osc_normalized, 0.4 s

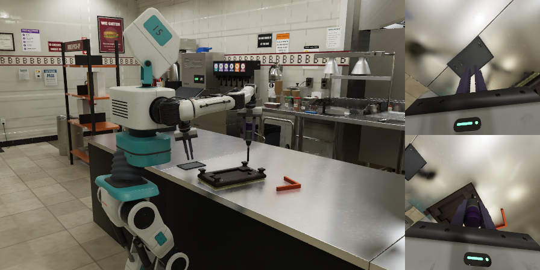R 607 -123 201, 0 0 -100, 71 -71 0, 33. L 421 164 60, 19 -2 -98, 83 -53 17, 12. Base. Camera -669 -1424 588, 58 79 -20, 80 -60 0

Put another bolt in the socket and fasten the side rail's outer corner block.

[0.000, 0.000, 0.000, 0.000, 0.000, 0.000, 1.00, -0.074, 0.126, -0.084, -0.042, 0.211, 0.574, 0.82, 0.000, 0.000, 0.000]
